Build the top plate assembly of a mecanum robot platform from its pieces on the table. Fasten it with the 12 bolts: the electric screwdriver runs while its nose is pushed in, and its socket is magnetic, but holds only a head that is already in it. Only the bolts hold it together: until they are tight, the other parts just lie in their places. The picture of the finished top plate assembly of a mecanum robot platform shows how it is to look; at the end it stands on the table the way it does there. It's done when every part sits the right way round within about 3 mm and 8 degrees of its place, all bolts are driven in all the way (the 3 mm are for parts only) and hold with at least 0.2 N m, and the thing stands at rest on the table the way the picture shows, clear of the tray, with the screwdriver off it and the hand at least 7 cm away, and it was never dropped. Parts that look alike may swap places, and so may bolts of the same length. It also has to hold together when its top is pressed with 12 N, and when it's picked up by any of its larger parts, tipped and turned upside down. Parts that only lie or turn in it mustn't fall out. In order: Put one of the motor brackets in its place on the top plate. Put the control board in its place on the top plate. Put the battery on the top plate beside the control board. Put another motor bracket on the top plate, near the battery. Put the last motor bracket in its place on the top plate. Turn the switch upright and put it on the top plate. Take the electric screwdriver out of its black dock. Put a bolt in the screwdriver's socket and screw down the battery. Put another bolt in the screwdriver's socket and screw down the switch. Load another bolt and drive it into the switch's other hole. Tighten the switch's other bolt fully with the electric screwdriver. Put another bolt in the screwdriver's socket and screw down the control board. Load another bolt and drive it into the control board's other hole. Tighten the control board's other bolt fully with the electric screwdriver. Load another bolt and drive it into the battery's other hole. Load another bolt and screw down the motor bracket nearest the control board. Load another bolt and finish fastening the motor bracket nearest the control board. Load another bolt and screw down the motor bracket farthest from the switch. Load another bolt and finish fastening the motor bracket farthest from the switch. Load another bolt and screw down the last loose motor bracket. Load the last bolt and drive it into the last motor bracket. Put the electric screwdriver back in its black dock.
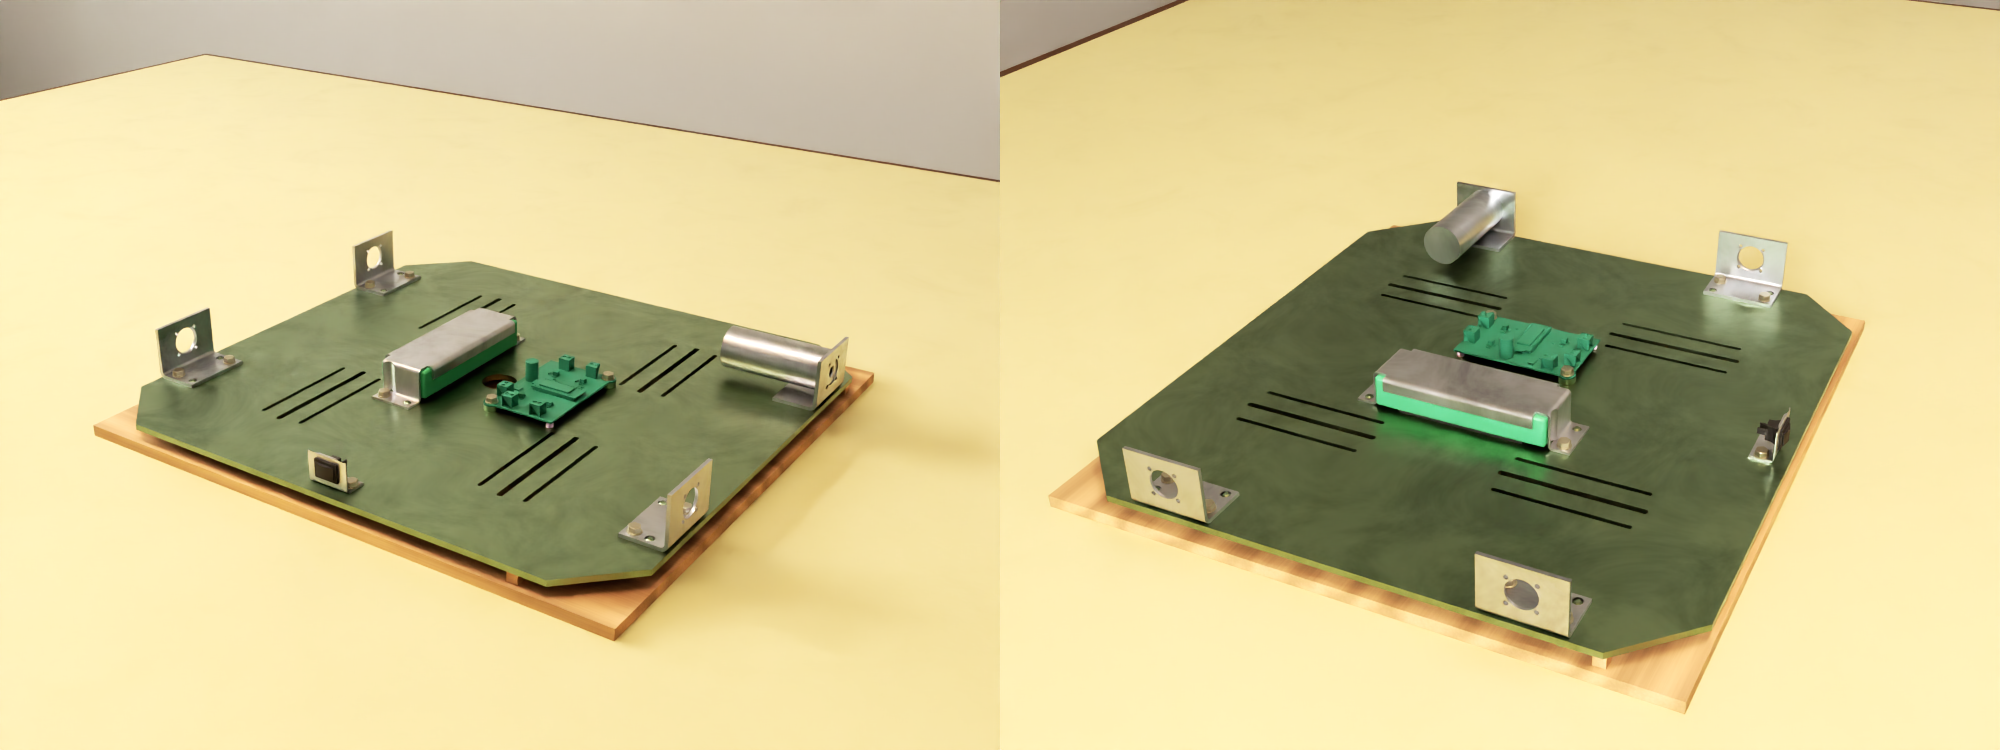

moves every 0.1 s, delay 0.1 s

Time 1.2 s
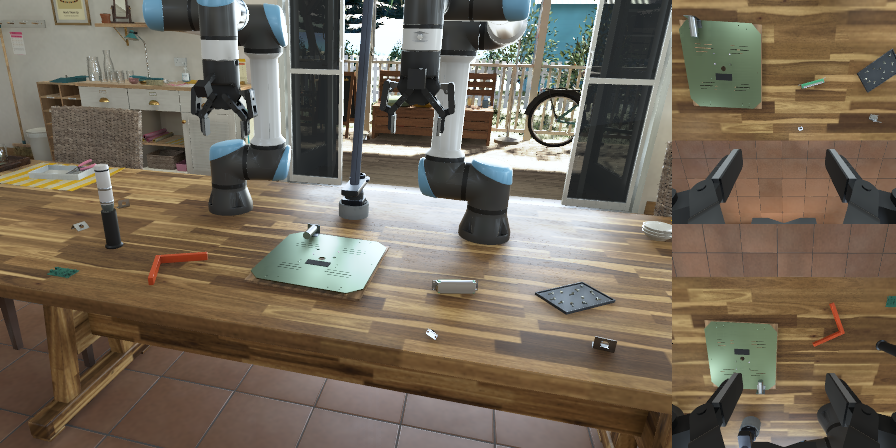C522 R440559518499600500403500525085 L541552499500600500597500475085

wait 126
R498501502
R492506508500502500500
R485511516500504500500
R479516524500505500500
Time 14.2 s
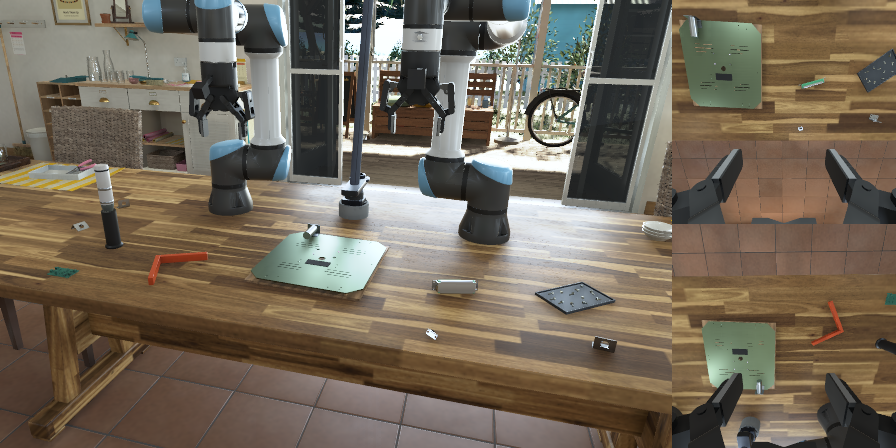C522 R436562522500600500404500528085 L541552499500600500597500475085

R475520530500506500500
R472522532500507500500
R471522533500507501500
R472520533500507501500
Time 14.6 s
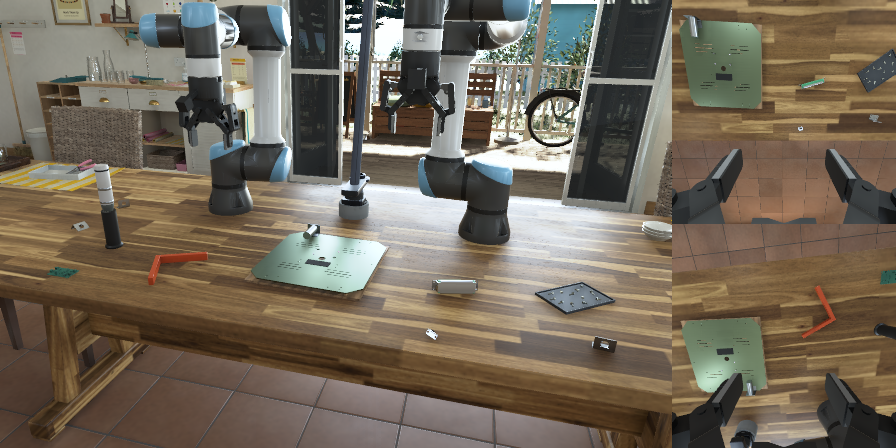C522 R426570533500600500407500536085 L541552499500600500597500475085

R472520534500507501500
R472522532500507500500
R472523531500507500500
R472523532500507501500
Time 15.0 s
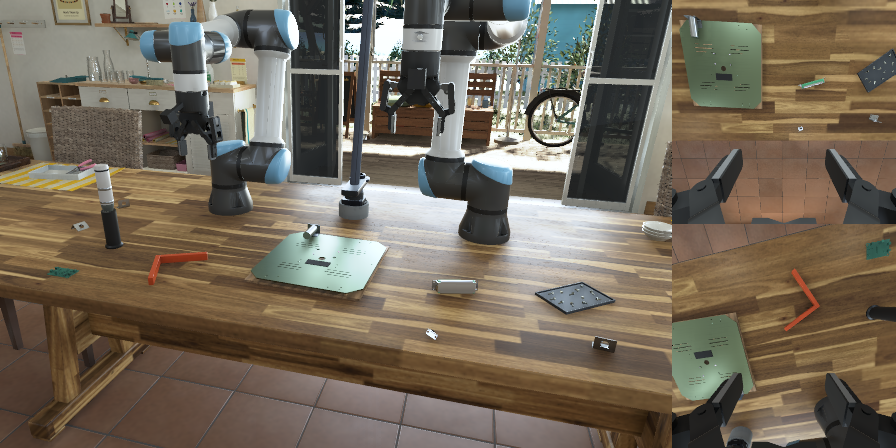C522 R414579547500600499411501546085 L541552499500600500597500475085

R472522533500507501500
R473521534501507501500
R473521534501507501500
R473521535500507501500
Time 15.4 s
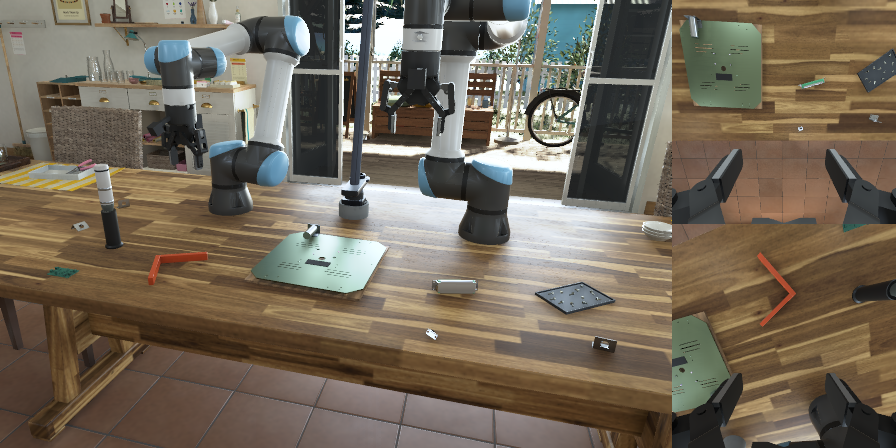C522 R400590564500600500417500556085 L541552499500600500597500475085

R473521534500507501500
R473520534501507501500
R473520533501507501500
R473520532501507501500
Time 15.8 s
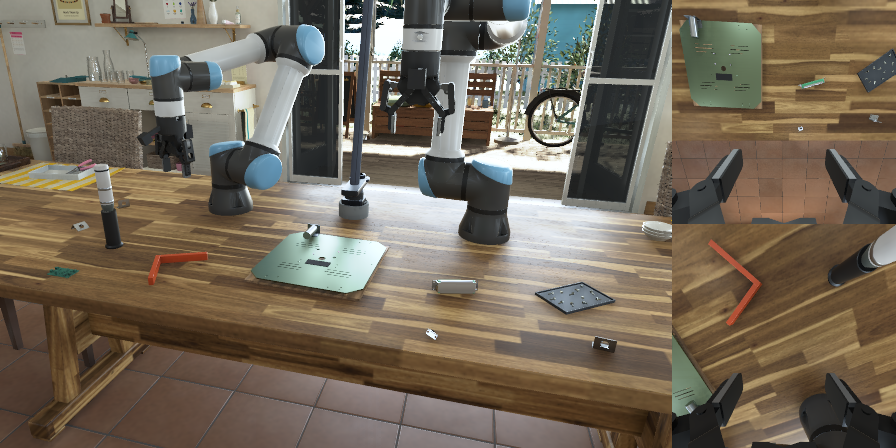C522 R390598577500600499423500563085 L541552499500600500597500475085

R471520532501507501500
R470520532501507501500
R470521532500507501500
R471522532500507501500
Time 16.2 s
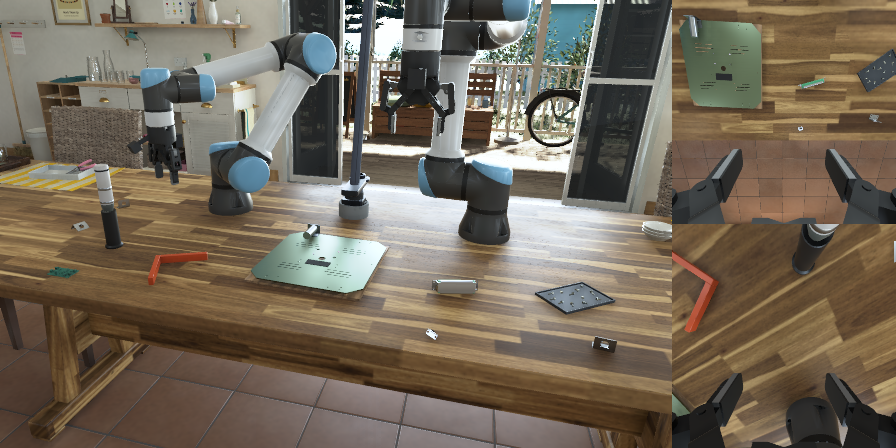C522 R377607590500600500430500571085 L541552499500600500597500475085

R470522530501507501500
R465521522501506500500
R460519512501506500500
R456518503501506501500
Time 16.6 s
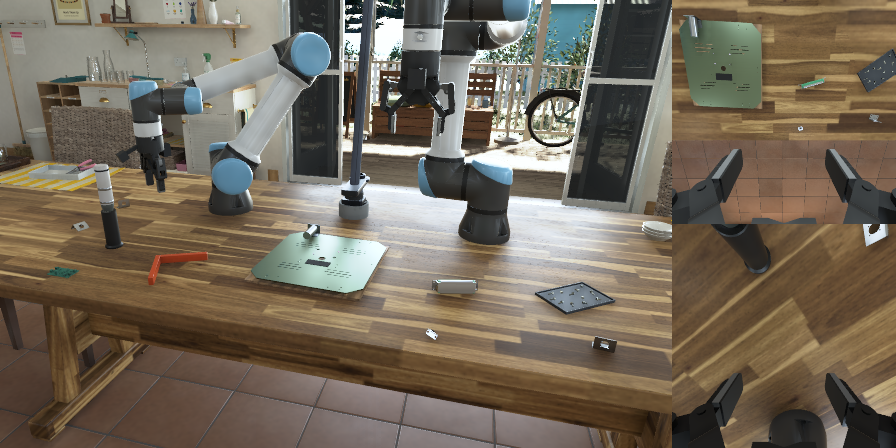C522 R363617601501600499437501578085 L541552499500600500597500475085

R454516496501505502500
R454515493501504501500
R453515493500504501500
R453515493500505502500
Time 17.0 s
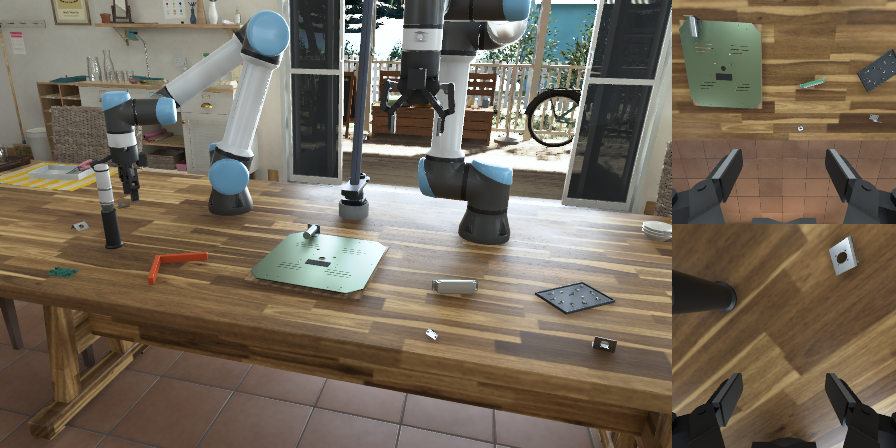C522 R344624600501600501443500582085 L541552499500600500597500475085

R453515493500505502500
R454515492499504501500
R453515492499504501500
R458514493500504501500
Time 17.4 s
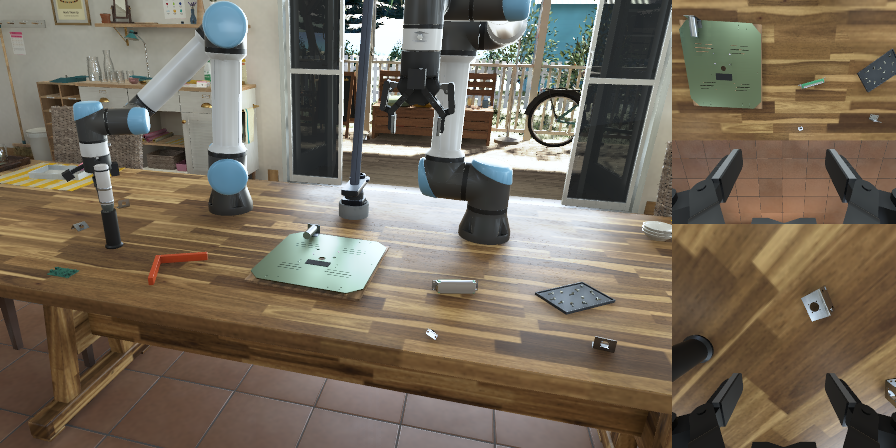C522 R324631597501600501449500586085 L541552499500600500597500475085

R465511495500504501500
R473508497
R481505497499502501500
R488503498
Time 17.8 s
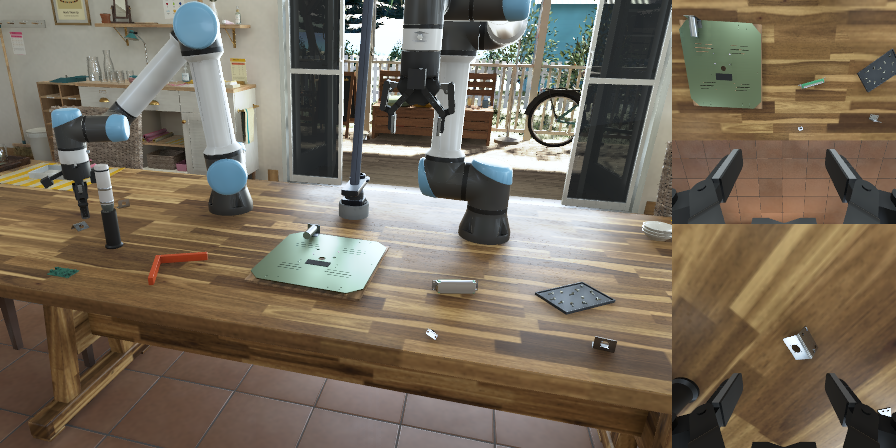C522 R311635596500600501453500588085 L541552499500600500597500475085

R492502499
R495501499500500501500
R497500499
hold
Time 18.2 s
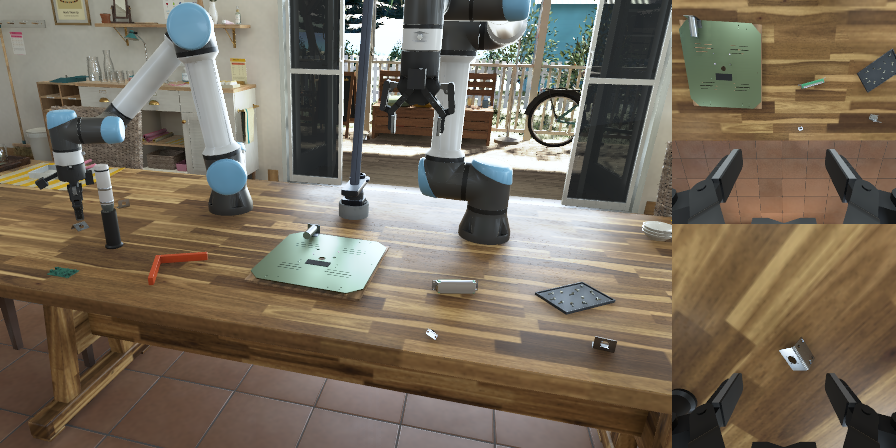C522 R307636595500600500454500589085 L541552499500600500597500475085

hold
hold
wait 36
R500500501500502500464
R499501501500506500500
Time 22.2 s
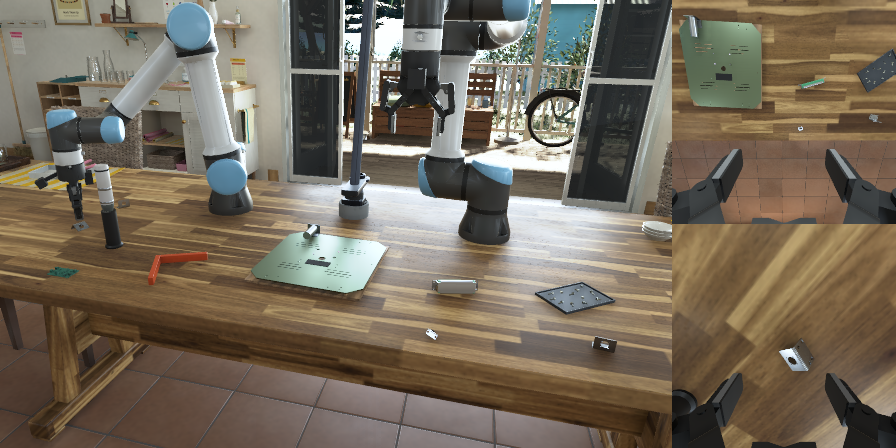C522 R307636595499600500454499589085 L541552499500600500597500475085

R499501501500510500500
R499501501500514500500
R499501502500516501500
R499501502500517501500
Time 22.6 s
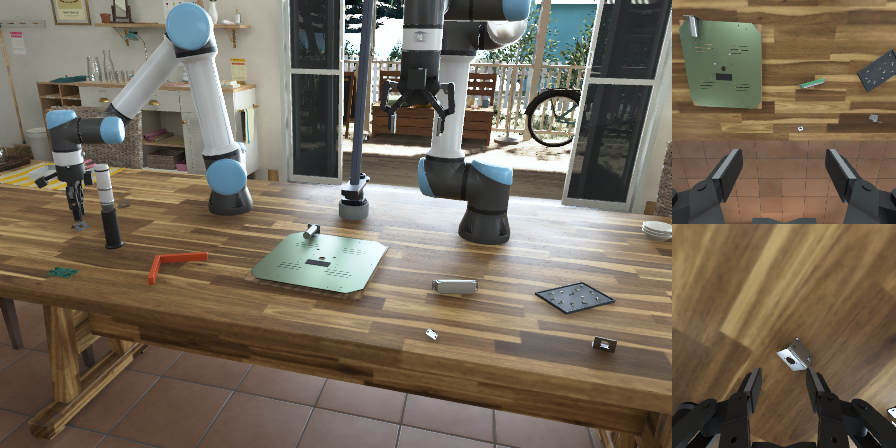C522 R307636595499600500470499595049 L541552499500600500597500475085

R499501502500517500500
R498501502500517500500
R498502502500518501500
R499501502500517501500
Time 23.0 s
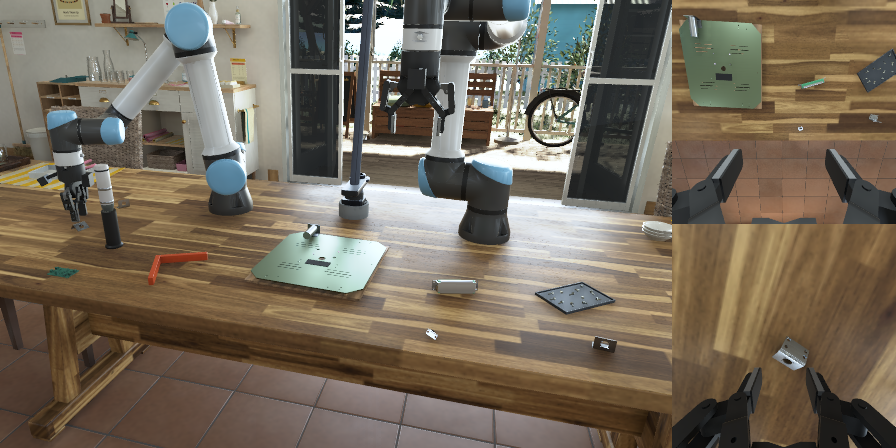C522 R306636596499600501496499600049 L541552499500600500597500475085

R499501502500517500500
R499501501500517500500
R499501501500517501500
R499501501500517501500
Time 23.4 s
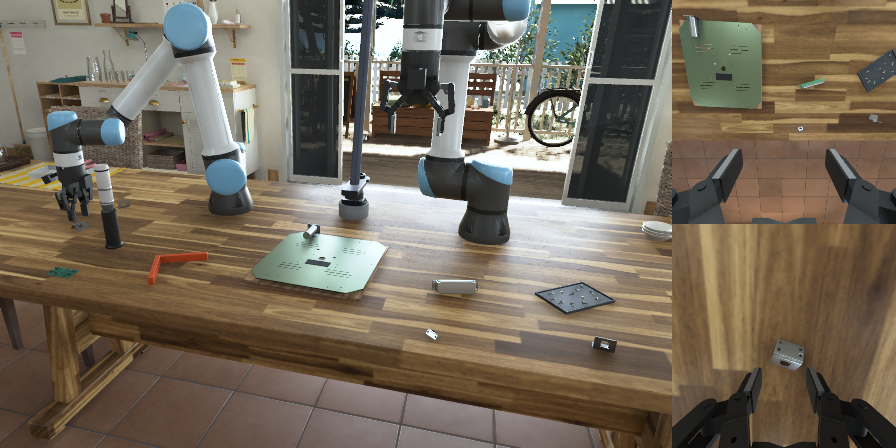C522 R306637597498600501525500597049 L541552499500600500597500475085

R499501502500516500500
R499501501500514500500
R499500501500511501500
R499500501500507501500
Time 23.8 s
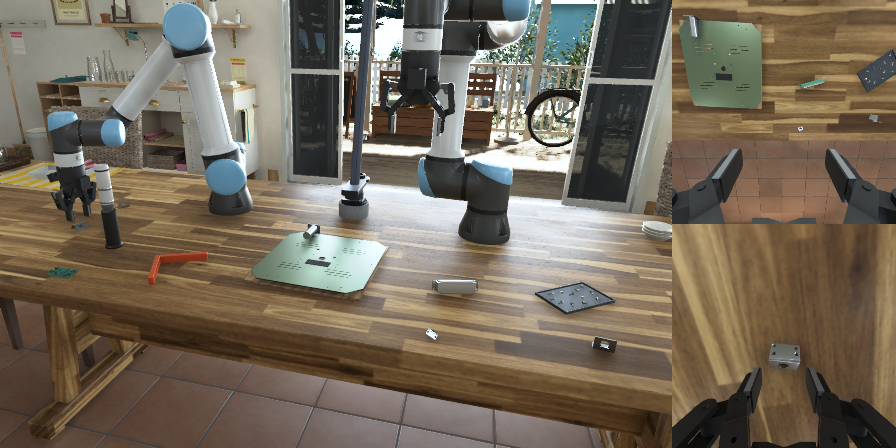C522 R305637598497600502545500589049 L541552499500600500597500475085

R499500500500505500500
R499500500500503500500
R500500500500502500500
hold
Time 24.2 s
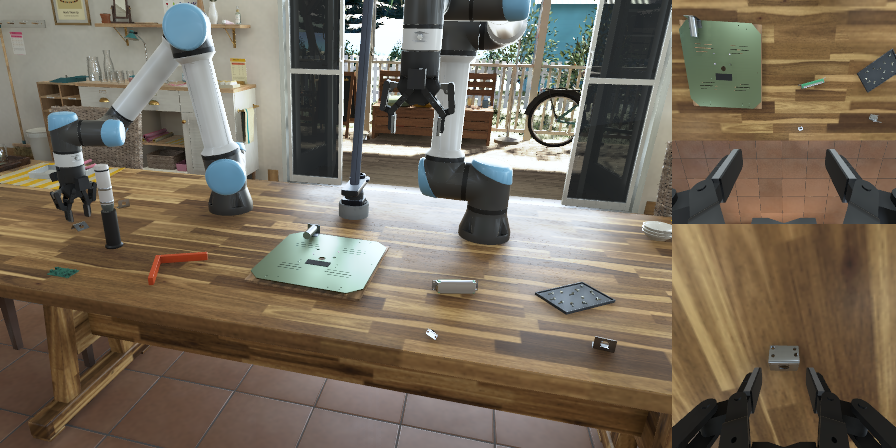C522 R305637598497600502549500587049 L541552499500600500597500475085

R500500500
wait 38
R500505500500500501500
R500512500
R500514500500501501500
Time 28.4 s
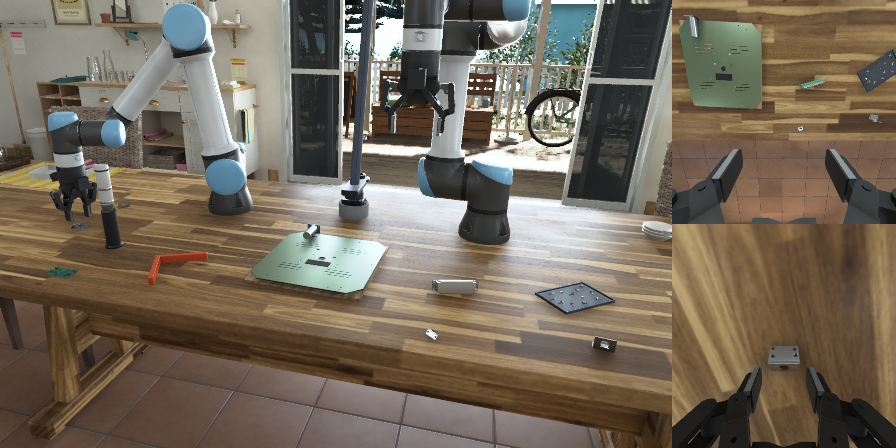C522 R305638598496600502550500587049 L541552499500600500597500475085

R500511500
R500508500501500501500
R500506500
hold
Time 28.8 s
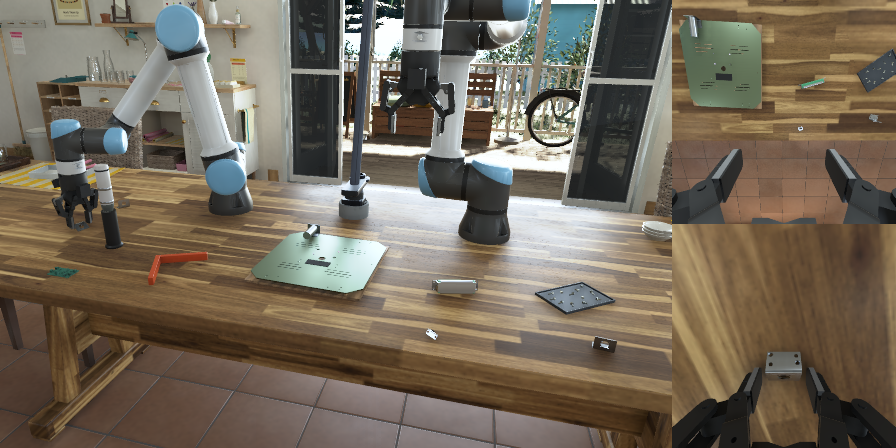C522 R305643598495600502550500586049 L541552499500600500597500475085

R500501500
hold
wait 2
R500500500500500500477
hold
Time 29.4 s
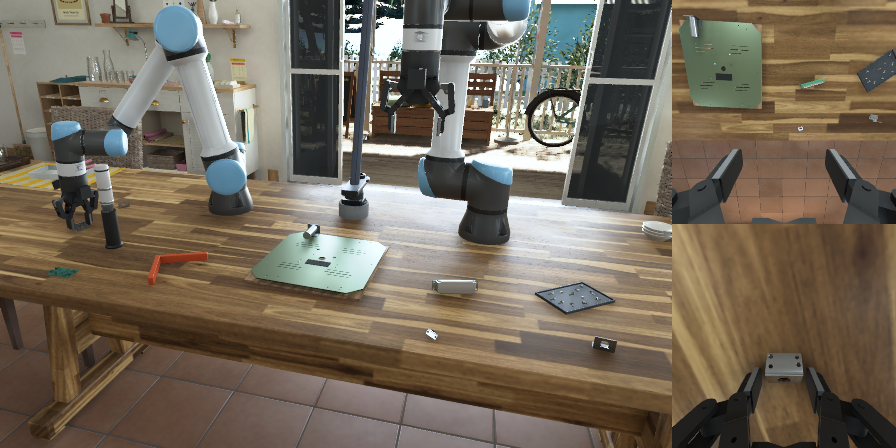C522 R305644598495600503550500586049 L541552499500600500597500475085

hold
hold
hold
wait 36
R500497500 L499502500502499500460
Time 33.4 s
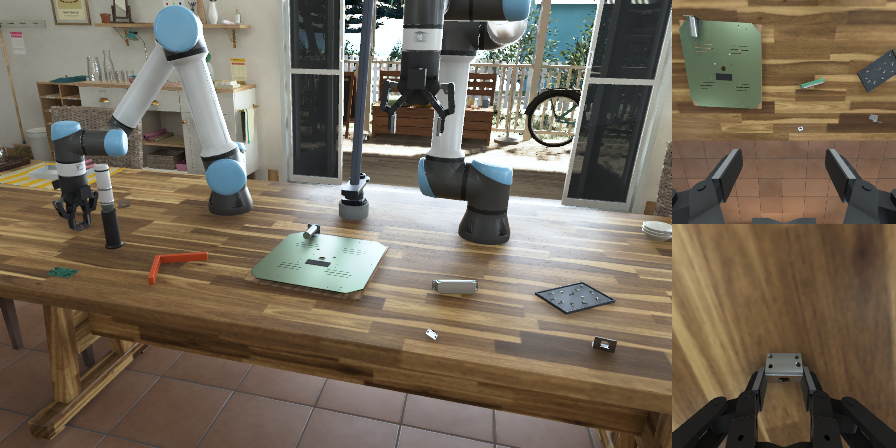C522 R305644598495600503550500586037 L541552499500600500597500475085

R500489500 L496506501505498500460
R504478500499500500500 L493511501509496500460
R512468499 L490515502513493500460
R521463498499501499500 L488518502516492500469
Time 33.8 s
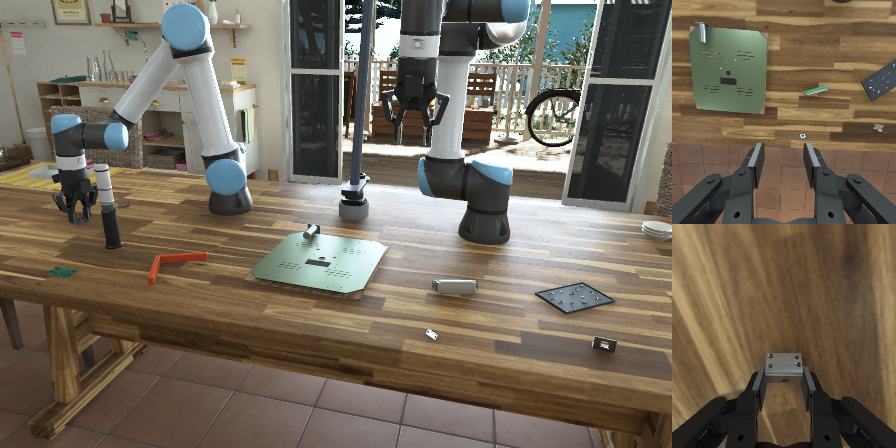C522 R306637598495600502550501586037 L539556499500600509598502479034

R529464498498502499500 L487519502517492500500
R534466498498502499500 L488519503517491499500
R536469498498501498500 L488519503517491498500
R538470498498501498500 L488518502517491498500
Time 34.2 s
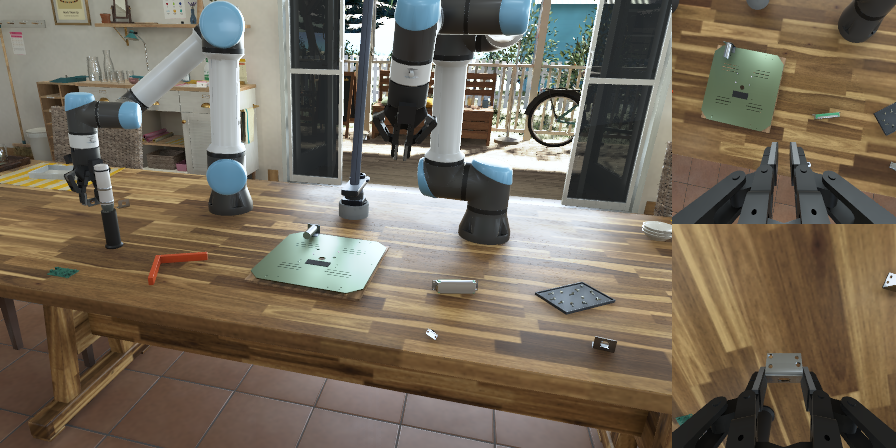C522 R319622597495600499552504585037 L534564500498594533600504493012

R539470498497502498500 L488518503517491498500
R539469498 L489517503517491497500
R538467498498501498500 L489517502516491497500
R538467498498502498500 L488518501516491497500
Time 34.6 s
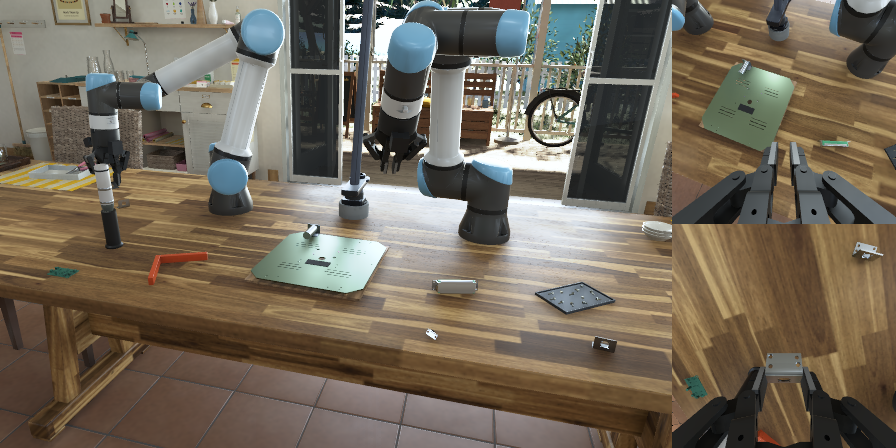C522 R336609596495600496554506584037 L529571501496584555600500507012

R537469498497502498500 L488517501516491496500
R539470495497502498500 L489518501516491495500
R541474492497502498500 L490517502516491495500
R543479487497502498500 L489518502516491494500
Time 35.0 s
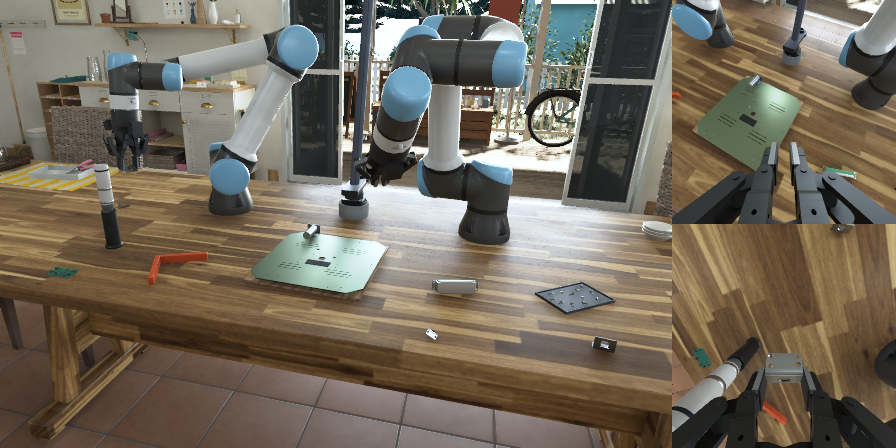C522 R352596595496600491557509582037 L524579502492569572598491520012

R543487482496502497500 L489517502515491494500
R545491479495503497500 L488517502515491494500
R545493479495503498500 L488517501515491494500
R545492479494503498500 L488517501516491493500
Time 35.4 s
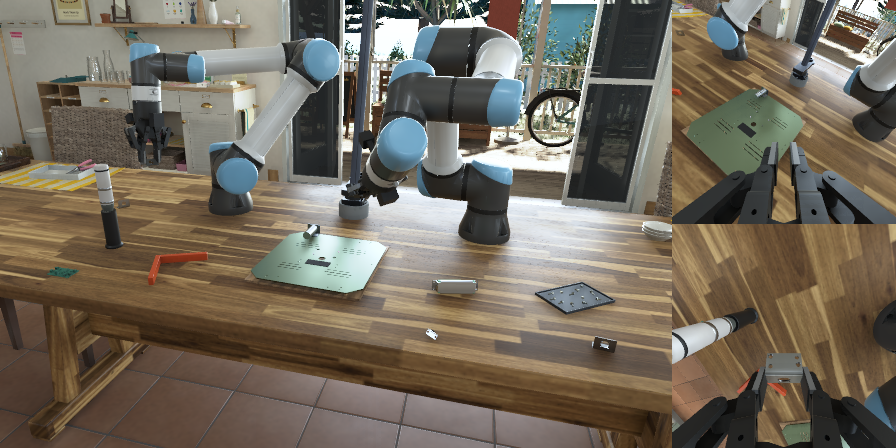C522 R371590587498599485560513579037 L519586503487553584593476529012

R544493480494503498500 L489515501515492493500
R545493480495503498500 L489515501515492492500
R546493480495503498500 L489515501515492492500
R545493479495503498500 L490515501515492492500
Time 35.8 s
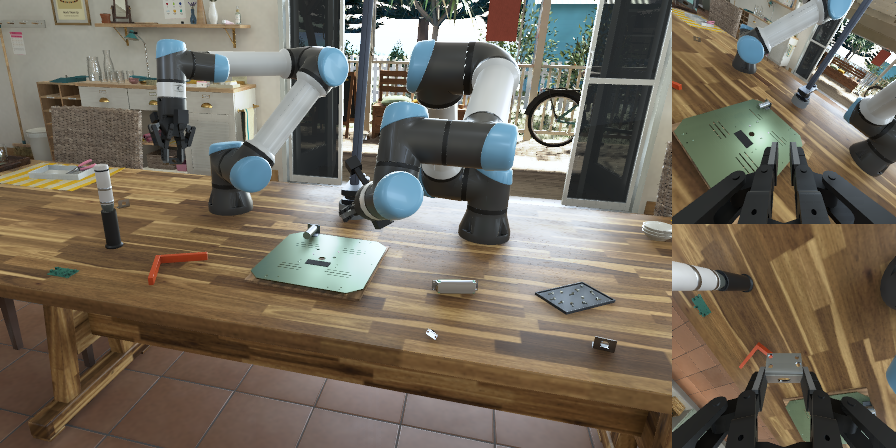C522 R390587579498598479564518575037 L514593503482534592585459532012

R545493478494503498500 L491516502515492491500
R545493478494502498500 L491517502515492491500
R545493479495502499500 L490515502515493491500
R546492479495503499500 L489516501515493491500
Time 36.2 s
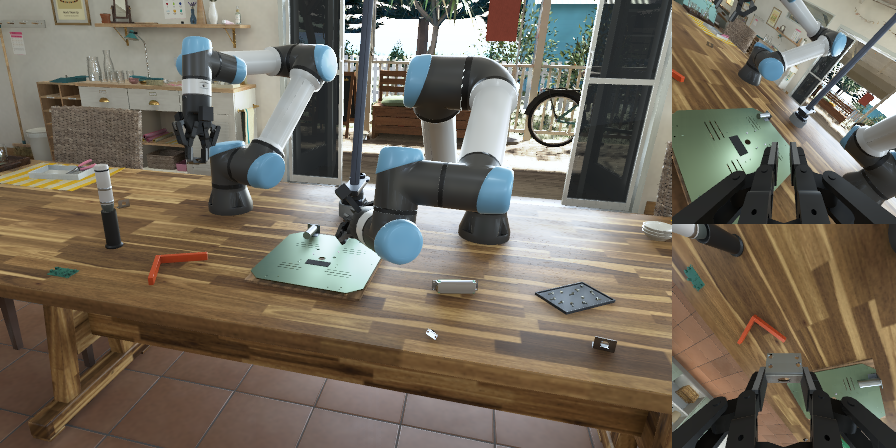C522 R412583569499596471568522570037 L509601504473514595573439530012

R545492479494503498500 L489515500514493491500
R545492478494503498500 L490516500514493490500
R545493478494503499500 L490516501514494490500
R545497478495503499500 L489516501515494490500
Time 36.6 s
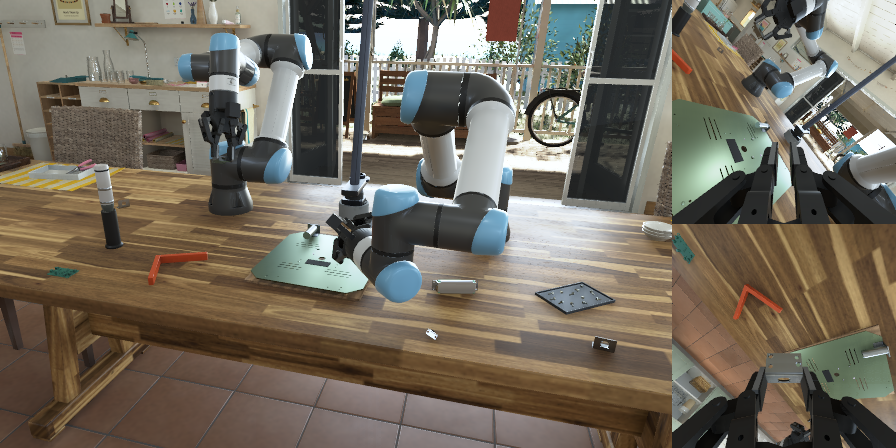C522 R429580561499593464571526565037 L505607504466500594562425523012

R544503477495502499500 L489515500515494490500
R541510476495502499500 L489515500514495489500
R536518476496502499500 L489515501514495489500
R534524476496502498500 L488512506513495491500
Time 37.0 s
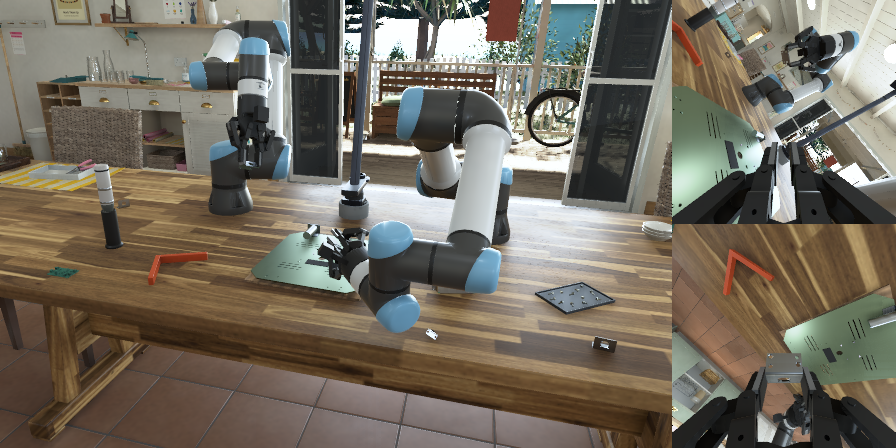C522 R448583551498591459574529561037 L500613504458486590548413509012

R533527476496501498500 L486508512511496493500
R533529475496501499500 L485503517507498494500
R532528475497501499500 L488499516503499497500
R532528475497501499500 L492497513
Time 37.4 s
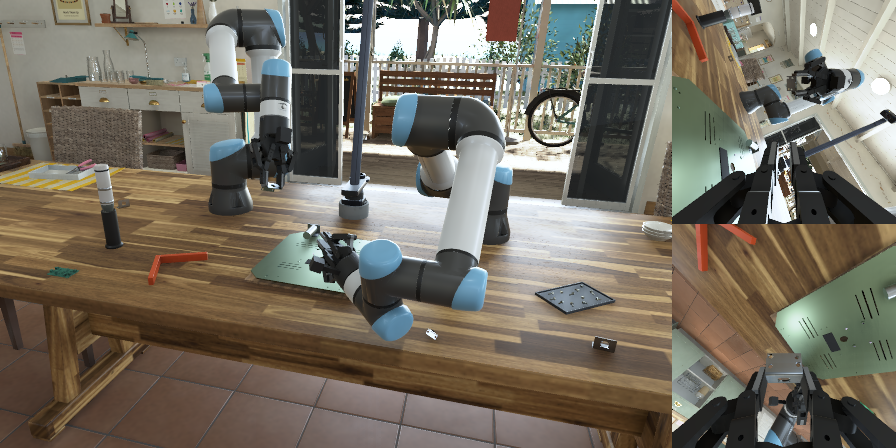C522 R465596539498589455576530557037 L493616510452478585539408499012

R531527476497501499500 L495498510
R532526476496501499500 L496498507
R530523479497501499500 L498499504
R525519482497501499500 L499499502
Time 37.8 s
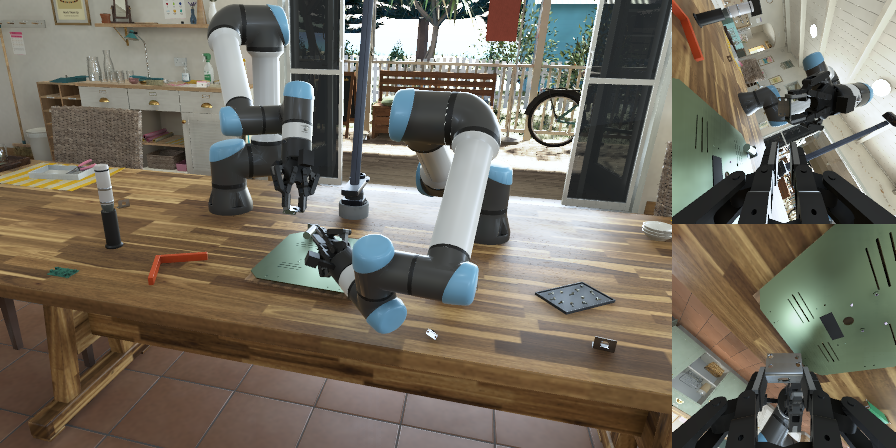C522 R477605531498588452577532555037 L491615514451478585539408499012

R517514486
R511510489
R507506493499500500500 L500500500
R504503496
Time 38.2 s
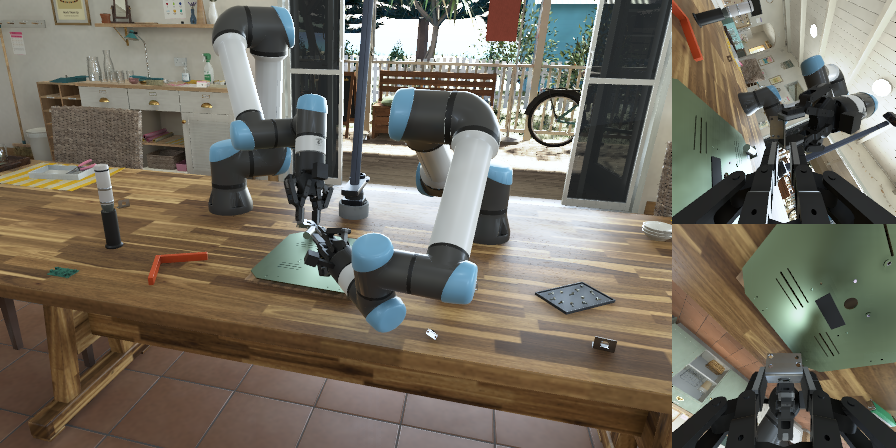C522 R484611525498587450578532553037 L491615514451479585539408499012

R502503497
R501502498
hold
hold
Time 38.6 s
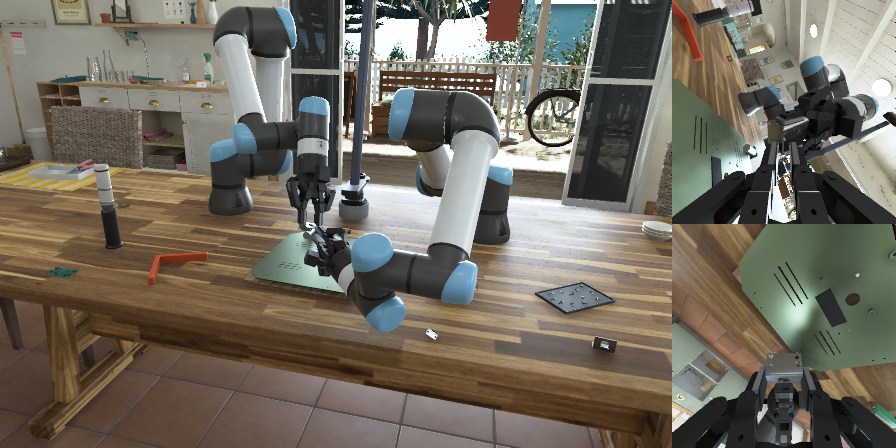C522 R485612524498586449578533553037 L491615514451479585539408499012

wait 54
L497499505501500502500
L492498512502501504500
L491498515502501504500
L493498513502501503500
L495499510
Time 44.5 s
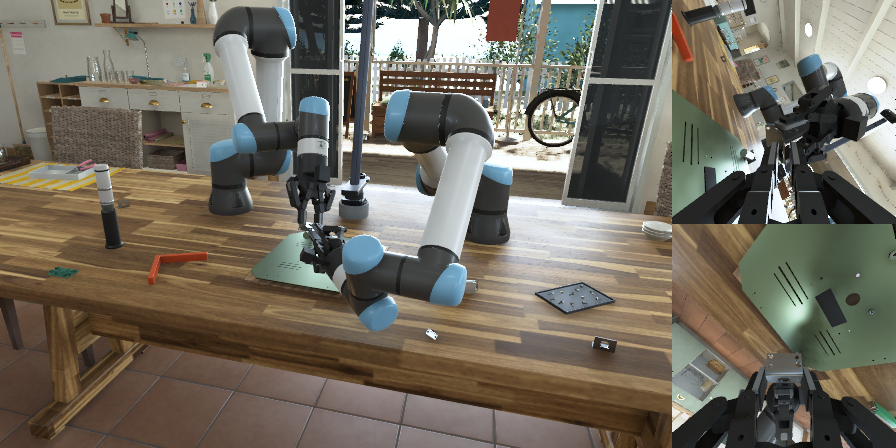C522 R485612524498586449578533553037 L489614518453475585543410497012

R500500500 L496499507
L498499504
L499499503
L499499502
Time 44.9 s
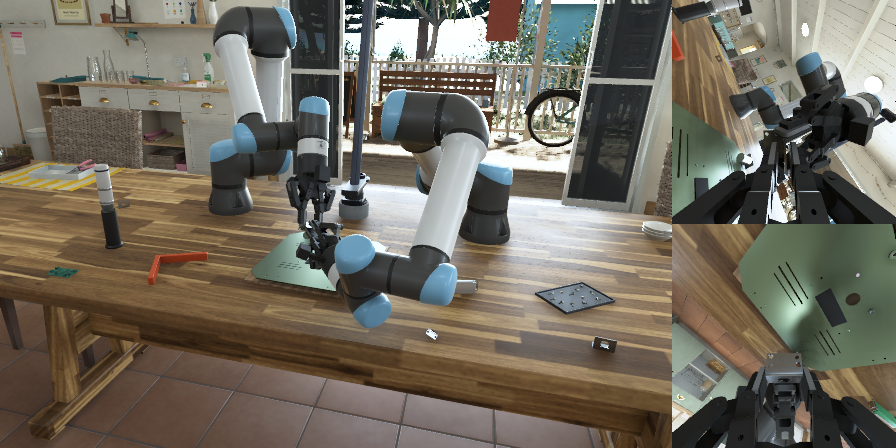C522 R485612524498586449578533553037 L487614521454473585544410495012

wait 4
L500500500500500500487
hold
hold
hold
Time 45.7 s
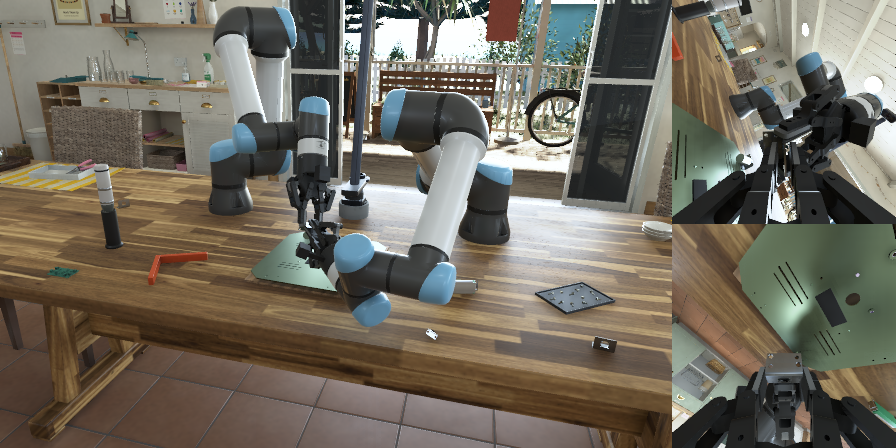C522 R485612524498586449578533553037 L487613522454473585544410496012

hold
R500499500500501499500
R500500500
R500500500499500498500
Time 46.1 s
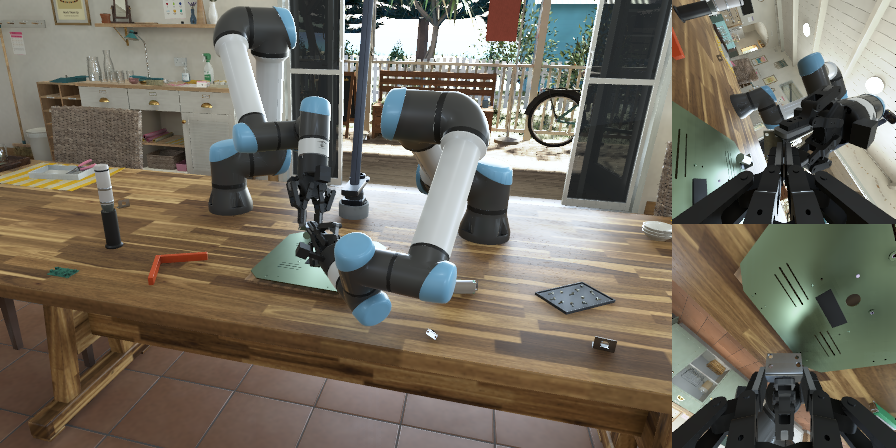C522 R485612524497586450578533553037 L487613522454474585543410496001

R500500500499500498500
hold
hold
hold
R500500500500500499514
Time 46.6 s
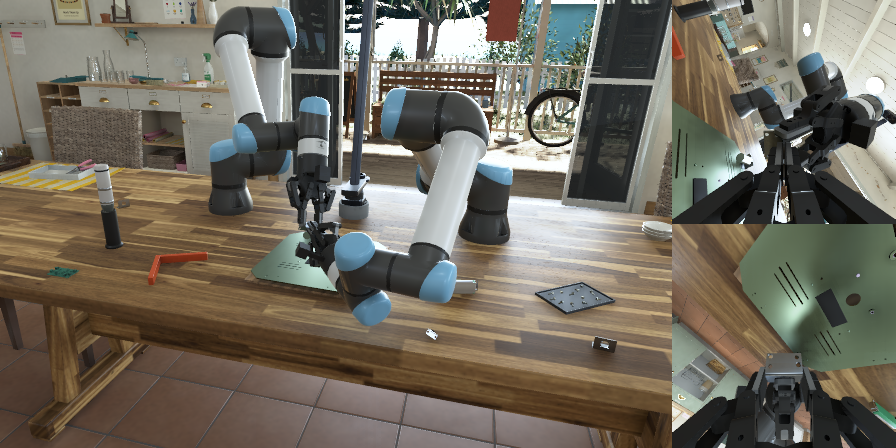C522 R485612524498586449578533553037 L487613522454474585542410496001

R500500500500500499512
hold
hold
hold
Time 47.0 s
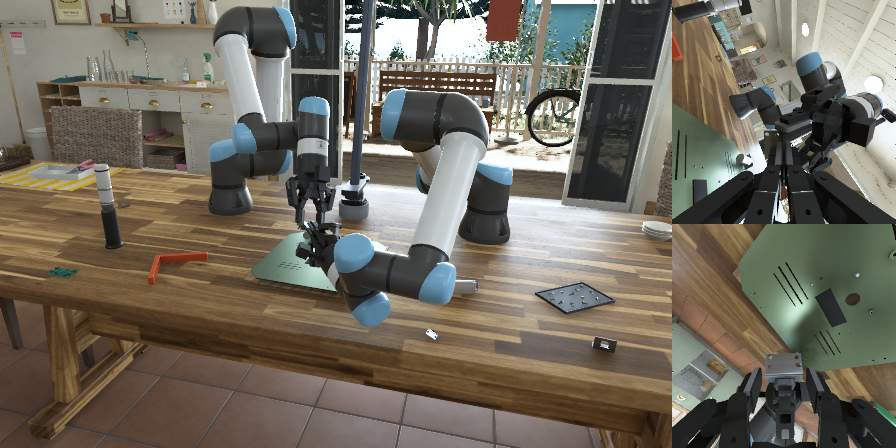C522 R485612524498586449578533553049 L487613522454473585544410496001

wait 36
R501498501
R501491504
R499484509500500501536
R490480512501497503500
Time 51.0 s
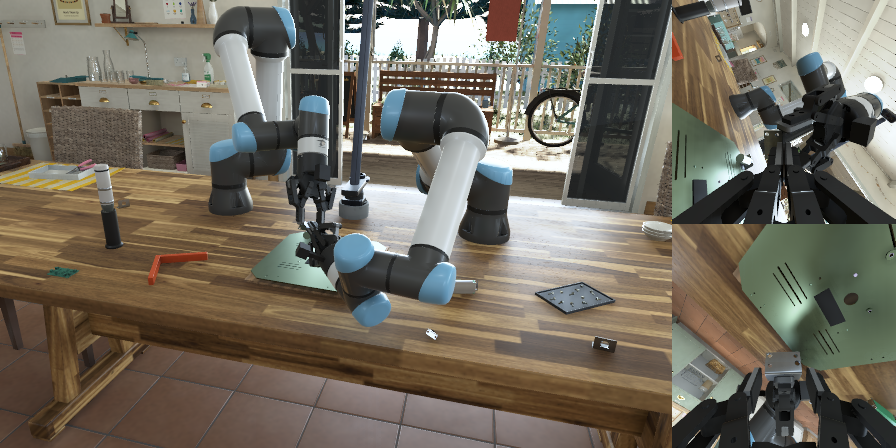C522 R485609526498586449578533553049 L487613522454473585544410495001

R480483512503494506500 L501501501499501500500
R468493507504491509500 L502502504498504500500
R459504502506488511500 L505502508496507500500
R454510499507487512500 L509504513492511500500
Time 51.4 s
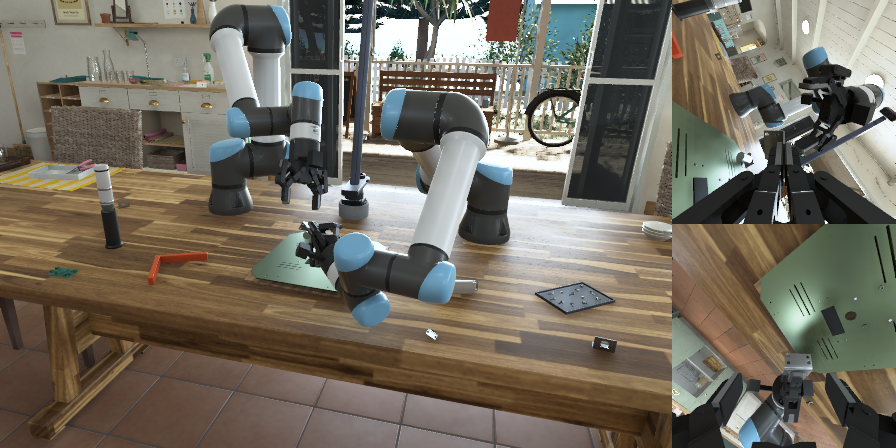C522 R477604529495587451571537560085 L487614522456474586544410496001

R454509498507486511500 L512506516489513500500
R455511499507486510500 L512507517488514499500
R454510498507486510500 L512507517488515498500
R454510498507486510500 L511506517487514497500
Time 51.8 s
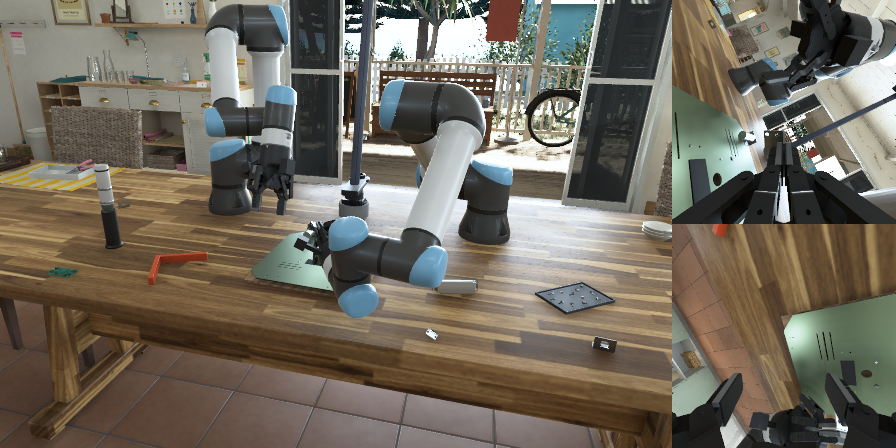C522 R457608529491591459550540577085 L492616529472487595543410500001

R454510498508486509500 L512506516486513497500
R452510498508486508500 L512507516485512497500
R451510498508486508500 L513508516485512497500
R452510498508485507500 L512507516484511497500
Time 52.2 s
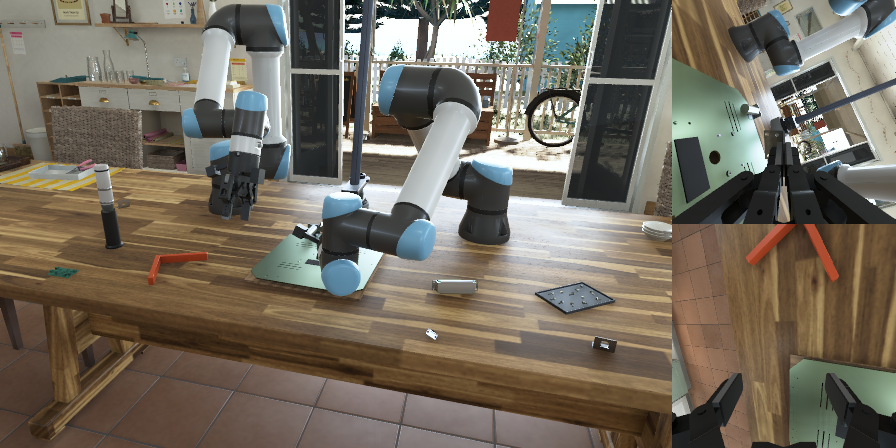C522 R437613528487593467526536590085 L497619536491506599540409509001

R452510499508485506500 L511507516484510497500
R452511499508485506500 L511506516483509497500
R451512499509484505500 L512506517483509497500
R452511499508484504500 L512506515482508498500
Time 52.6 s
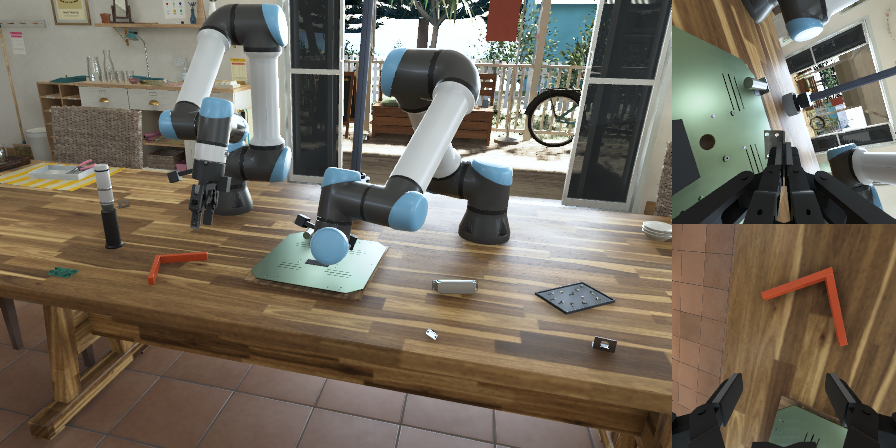C522 R413618527485596476498524597085 L502623544508531595537411526001

R452510499508484504500 L511507515482507498500
R452510499508484503500 L510507514482505498500
R453510500508484502500 L510506514481504498500
R453510500507484501500 L510505515481504499500
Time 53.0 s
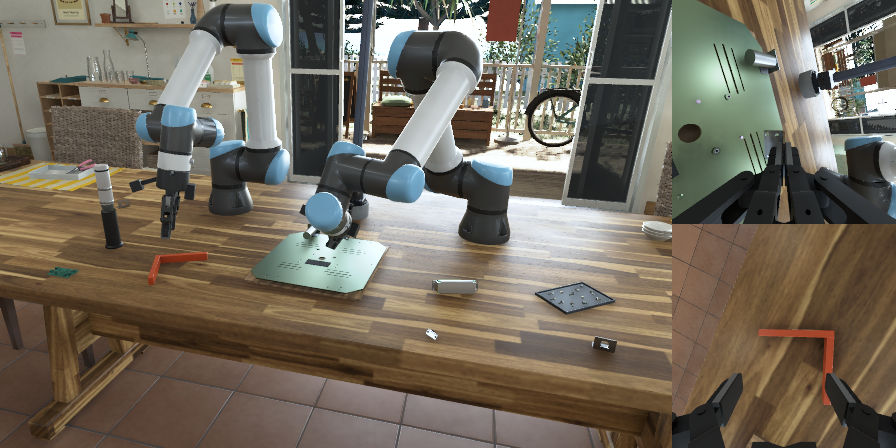C522 R395622527486598483477513596085 L506626550517551585537417542001

R453510499507483501500 L510505515481503500500
R452511498506483500500 L511506515481502500500
R452510498506484500500 L511506515481501501500
R450510498506484499500 L511506515481500501500
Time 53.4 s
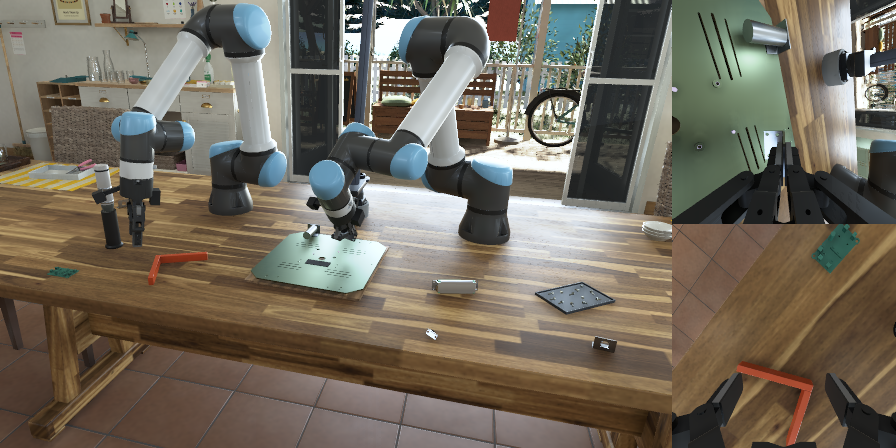C522 R375627526489599490453503588085 L511628556521571567538431561001

R451509497505483498500 L510506514481499502500
R452511498504483498500 L510505513481498503500
R452511499504484498500 L510505514481498503500
R455510500503485497500 L510505513482497504500
